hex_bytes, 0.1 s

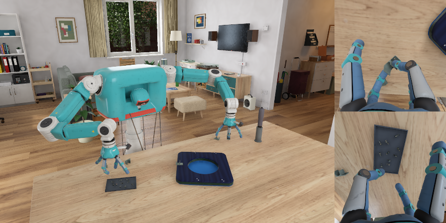R -275 603 947, 0 100 0, -48 0 -88, 37, tips 0 -25 123, 96 0 109, 0 26 123, -94 0 111. L 384 619 1341, 0 100 0, -22 0 -98, 18, tips 0 15 123, 75 0 122, 0 -16 123, -75 0 122. Base. Camera 703, -1 32 95, 100 2 0

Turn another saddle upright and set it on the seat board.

800800800800800800B3C8008008008008008008008008008008008007678C57E68018037BEFA0800800800800800800800800800800800800800800800
